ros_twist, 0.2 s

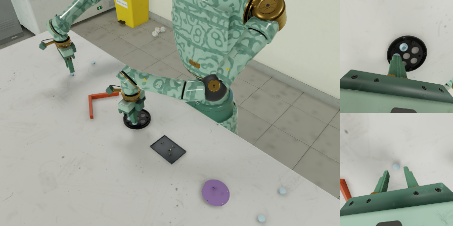R 500 -465 808, 0 0 -100, -24 -97 0, 40. L 505 -7 791, 0 0 -100, -97 -24 1, 0. Camera 989 649 1630, -51 -49 -71, -69 72 0

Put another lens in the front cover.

right_twist: {linear: {x: 0.000, y: 0.000, z: 0.000}, angular: {x: 0.00, y: 0.00, z: 0.00}}
right_gripper: {position: 0.040}
left_twist: {linear: {x: 0.000, y: 0.004, z: 0.005}, angular: {x: 0.00, y: 0.00, z: 0.00}}
left_gripper: {position: 0.005}
